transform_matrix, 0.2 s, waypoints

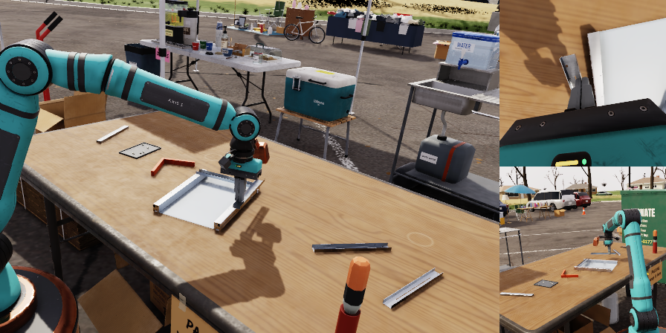R 627 -483 86, -1 -3 -100, -37 93 -3, 0. Base. Camera -195 -1197 659, 70 59 -40, 66 -74 8
matrix: -0.928 -0.373 -0.013 0.627 -0.372 0.927 -0.033 -0.483 0.024 -0.026 -0.999 0.086; gripper: 0.000
base: 0.000 0.000 0.000

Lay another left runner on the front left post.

matrix: -0.744 -0.668 0.000 0.655 -0.668 0.744 -0.030 -0.455 0.020 -0.022 -1.000 0.089
